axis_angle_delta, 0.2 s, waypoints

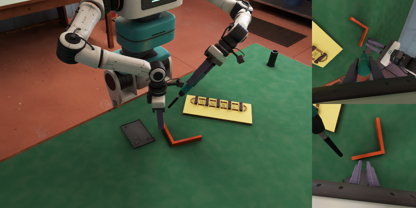R 428 -221 57, 6 7 -100, 75 -66 0, 16. L 431 -63 200, -23 -63 -74, 25 -78 58, 35. Base. Camera 1063 -785 854, -59 50 -63, 63 77 1

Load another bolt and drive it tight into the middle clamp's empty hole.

right position: -1.1 -4.4 -0.7; rotation: -0.33 0.34 -0.88 8.5
left position: -0.4 -1.2 0.1; rotation: -0.93 0.36 0.00 3.2; gripper: 2.4
base: 0.0 0.0 0.0
